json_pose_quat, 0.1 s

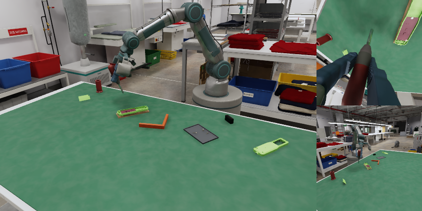R 529 -464 184, 20 -42 -88, 76 63 -13, 32. Base. Camera 1449 383 588, -78 -47 -43, -50 86 -2
{"arm": {"position": [0.529, -0.464, 0.184], "rotation": [0.183, 0.400, 0.884, -0.157], "gripper": 0.032}, "base": [0.000, 0.000, 0.000]}

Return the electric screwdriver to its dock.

{"arm": {"position": [0.501, -0.507, 0.194], "rotation": [0.212, 0.373, 0.890, -0.156], "gripper": 0.020}}
